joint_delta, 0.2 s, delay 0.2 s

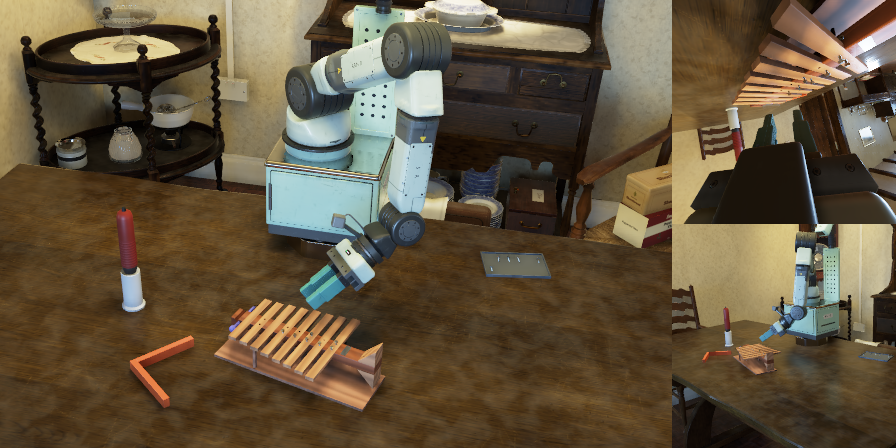R joints -46 54 -9 123 -80 49 -2, 398 53 120, 47 -67 -57, 84 54 6, 26. Camera 1684 339 1072, -84 -16 -51, -21 98 4

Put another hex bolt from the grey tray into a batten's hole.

R541376614558655393467506
